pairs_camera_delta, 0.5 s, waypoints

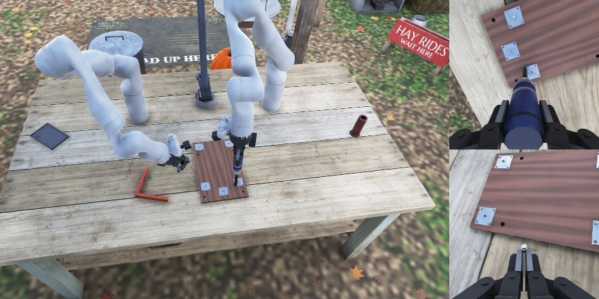R -161 42 1247, 44 18 88, 38 85 -37, 2. L 50 26 1112, -2 64 77, 14 -76 63, 34. Camera 1844, 3 -63 -78

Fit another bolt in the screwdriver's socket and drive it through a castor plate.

R: position x=+104 y=+10 z=+19 rotation rx=-4.4 ry=+1.4 rz=-13.5 grip=-2 | L: position x=+0 y=+3 z=+4 rotation rx=+0.1 ry=-0.2 rz=+0.3 grip=-34
